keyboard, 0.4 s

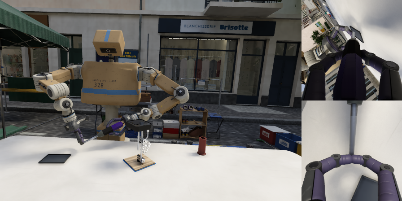R -355 364 788, 32 93 18, 41 4 -91, 0, tips 0 -6 129, 0 4 130. L -225 301 843, -85 32 -42, 47 83 -31, 27, tips 0 23 145, 0 -20 146. Base. Camera 409, 1 14 99, 100 -4 0

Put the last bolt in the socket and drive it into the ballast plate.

R> r1 s1 L> k6 e3 l3 x14
